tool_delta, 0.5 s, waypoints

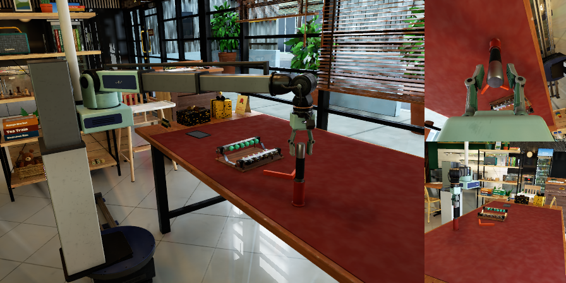R 289 387 1044, 0 100 1, -100 0 -5, 46. Base. Camera 593, -1 31 95, 100 4 0

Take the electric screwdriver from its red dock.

R500500533500500500500 B500500500
